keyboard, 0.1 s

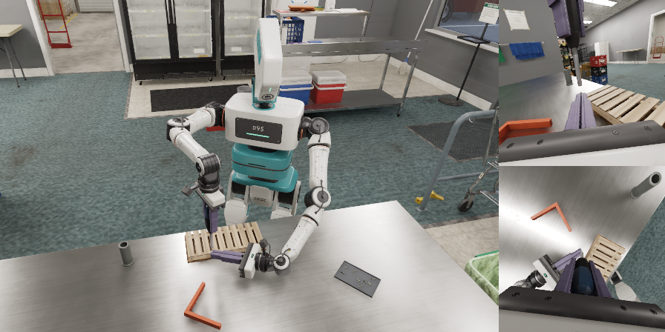R -113 822 859, 0 100 0, -55 0 83, 30. L -104 965 854, -95 13 28, 28 0 96, 2. Base. Camera 1035, 2 55 83, 100 -3 0

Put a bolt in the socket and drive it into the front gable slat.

R> x30 L> s1 z7
